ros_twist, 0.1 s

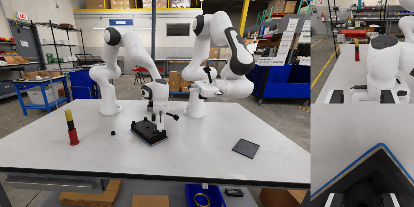R 405 81 61, -3 0 -100, 100 1 -3, 42. L 469 229 320, 0 -100 0, -100 0 0, 43. Camera 1169 94 487, -94 -6 -34, -6 100 1

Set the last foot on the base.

right_twist: {linear: {x: 0.006, y: -0.008, z: 0.082}, angular: {x: 0.00, y: 0.00, z: -0.09}}
right_gripper: {position: 0.042}
left_twist: {linear: {x: 0.000, y: 0.000, z: 0.000}, angular: {x: 0.00, y: 0.00, z: 0.00}}
left_gripper: {position: 0.043}
